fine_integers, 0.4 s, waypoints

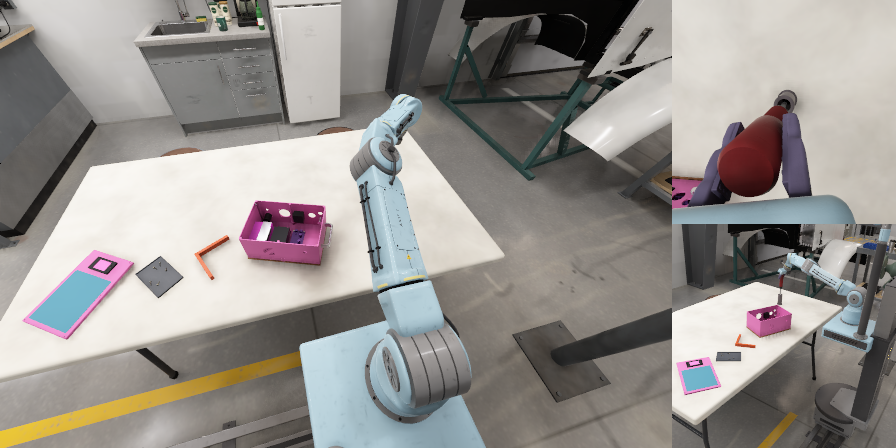R 794 -257 1005, 44 -7 -90, -15 -99 0, 34. Base. Camera 14 165 1567, 61 -16 -78, -25 -97 0
79384,-25698,100527,30145,-2323,7033,3401,0,0,0

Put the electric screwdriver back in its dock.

79186,-25631,96288,30192,-2271,6982,35,4,48,1
